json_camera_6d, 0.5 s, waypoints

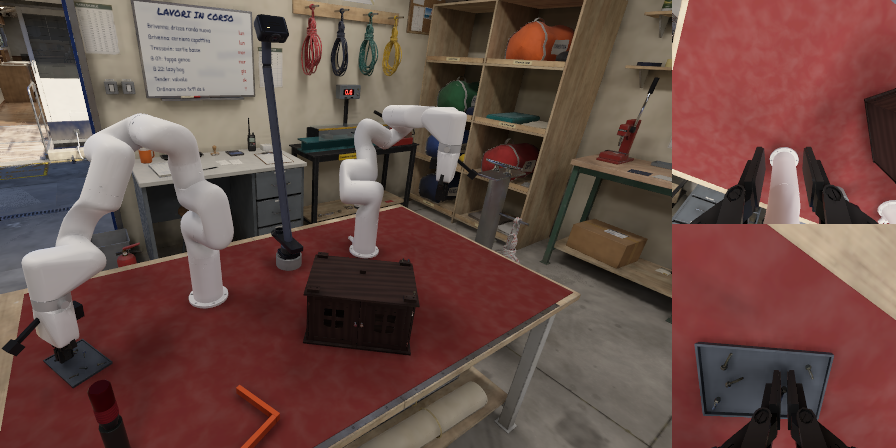R -696 325 923, -11 92 39, -90 -26 35, 6. L 385 -118 1317, -5 91 42, -44 36 -82, 40. Camera 762, 5 -90 -42
{"right": {"position": [-0.696, 0.325, 0.923], "rotation": [-0.425, 0.305, -0.852, -0.898, -0.261, 0.355], "gripper": 0.006}, "left": {"position": [0.385, -0.118, 1.317], "rotation": [0.895, 0.225, -0.386, -0.444, 0.359, -0.821], "gripper": 0.040}}

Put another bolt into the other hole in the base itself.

{"right": {"position": [-0.549, 0.259, 0.825], "rotation": [0.060, 0.512, -0.857, -0.997, 0.067, -0.030], "gripper": 0.000}, "left": {"position": [0.385, -0.118, 1.317], "rotation": [0.895, 0.225, -0.386, -0.444, 0.359, -0.821], "gripper": 0.040}}
